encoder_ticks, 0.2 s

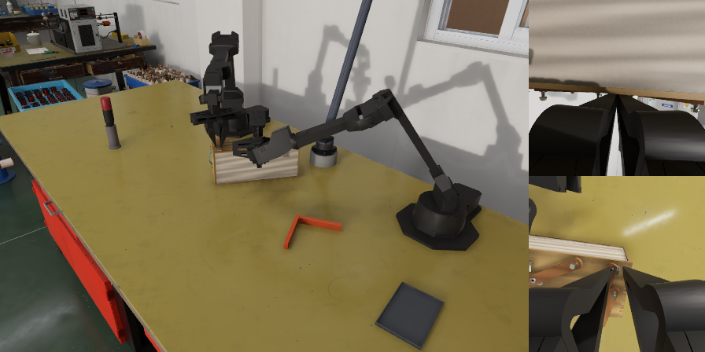R joints 47 22 73 1 83 155, 382 -123 149, 0 3 -100, 95 -32 -1, 13. L joints 49 38 77 78 71 -111, 277 -64 135, -56 -77 -31, 81 -59 -1, 0. Camera 1002 781 664, -58 -64 -50, -74 67 1
2578,2303,2882,2062,2990,3815,13,2602,2482,2929,2941,2861,781,0

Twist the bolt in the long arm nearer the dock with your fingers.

2578,2303,2885,2062,2986,3853,13,2602,2482,2929,2941,2861,781,0
